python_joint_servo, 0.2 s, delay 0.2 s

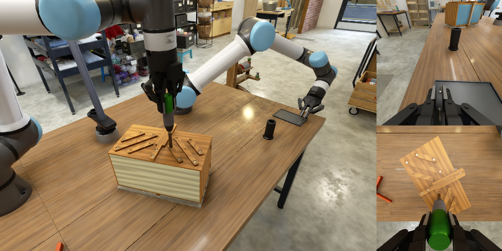R joints 36 11 80 91 90 36, 443 24 337, 1 0 -100, 0 100 0, 31. L joints -53 55 59 62 60 22, 628 750 45, 1 -85 -53, -100 -1 0, 10. Camera 854 -306 619, -58 58 -57, 72 70 -3
right.servo_j([0.630, 0.185, 1.398, 1.586, 1.575, 0.630])
right.gripper.move(0.031)
left.servo_j([-0.931, 0.954, 1.035, 1.083, 1.039, 0.381])
left.gripper.move(0.010)

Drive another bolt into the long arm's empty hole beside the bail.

right.servo_j([0.629, 0.187, 1.405, 1.593, 1.574, 0.630])
right.gripper.move(0.021)
left.servo_j([-0.930, 0.951, 1.045, 1.091, 1.038, 0.382])
